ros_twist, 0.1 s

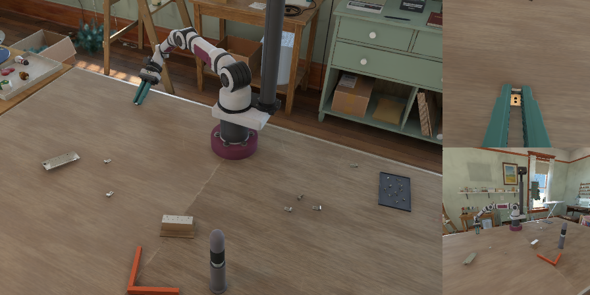R -55 -468 774, 85 0 -52, 0 -100 0, 12. Camera 989 457 1718, -66 -34 -67, -45 89 -1

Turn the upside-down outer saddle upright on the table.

twist: {linear: {x: 0.000, y: 0.000, z: 0.000}, angular: {x: -0.05, y: 0.00, z: 0.00}}
gripper: {position: 0.027}
